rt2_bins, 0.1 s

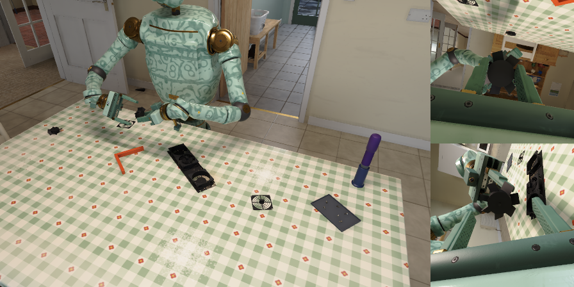R 441 -34 190, 0 99 -14, 56 -11 -82, 88. L 439 27 182, 1 -92 -39, 100 1 0, 41. Base. Camera 1301 755 821, -74 -34 -58, -42 91 1

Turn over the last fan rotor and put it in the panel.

0 131 110 124 117 134 122 50 127 138 125 135 125 124 173 128 128 128
